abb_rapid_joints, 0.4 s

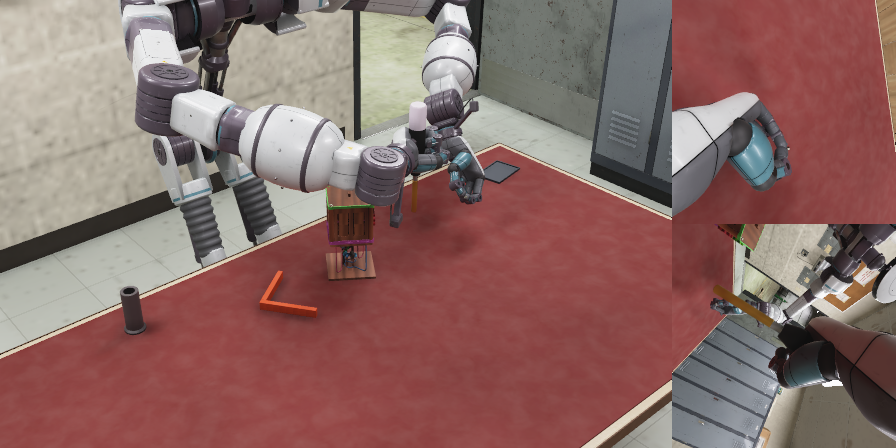R joints 112 29 -102 61 5 81 -9, 826 19 425, 25 97 -4, -97 25 -1, 0, tips 48 80 126, 30 49 82, 7 48 82. L joints 60 76 -70 123 -143 39 -10, 623 276 117, 54 -76 -37, -26 -57 78, 0, tips 24 -50 133, 28 -65 135, 9 -56 79. Torso joints 491. Base. Camera 1909 -1136 1180, -67 53 -51, 63 78 -2
T_ROB_R: MoveAbsJ [111.6,29.2,-101.7,60.5,5.2,81.3,-9.0], vmax, fine, tool0;
T_ROB_R: g_MoveTo 0.0;
T_ROB_R: Set_thumb [47.9,80.0,125.8];
T_ROB_R: Set_index [29.6,49.5,82.4];
T_ROB_R: Set_middle [7.4,48.4,82.2];
T_ROB_L: MoveAbsJ [60.5,75.6,-69.7,123.0,-143.4,38.6,-10.4], vmax, fine, tool0;
T_ROB_L: g_MoveTo 0.0;
T_ROB_L: Set_thumb [24.0,-49.9,133.1];
T_ROB_L: Set_index [27.8,-65.0,135.2];
T_ROB_L: Set_middle [8.9,-56.2,78.8];
Set_torso [491.3];
Set_base [0.0,0.0,0.0];

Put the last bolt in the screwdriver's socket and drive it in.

T_ROB_R: MoveAbsJ [111.9,29.2,-101.9,60.7,5.1,81.2,-8.6], vmax, fine, tool0;
T_ROB_R: Set_thumb [43.8,95.9,112.9];
T_ROB_R: Set_index [30.7,53.6,67.6];
T_ROB_R: Set_middle [7.2,56.4,73.1];
T_ROB_L: MoveAbsJ [62.8,69.5,-72.5,116.2,-146.8,23.3,-19.6], vmax, fine, tool0;
T_ROB_L: Set_thumb [25.9,-58.9,127.1];
T_ROB_L: Set_index [28.8,-59.0,132.3];
T_ROB_L: Set_middle [8.9,-56.2,78.7];
Set_base [-0.1,-0.2,0.0];
